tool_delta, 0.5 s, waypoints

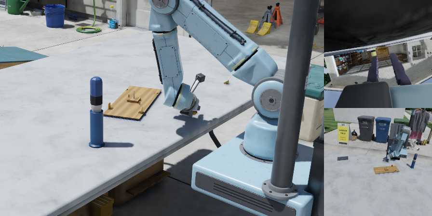R 143 650 1649, 40 50 77, -89 0 46, 26. Base. Camera 680, 1 37 93, 100 -4 0

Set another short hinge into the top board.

R506502510501500501500 B500500500
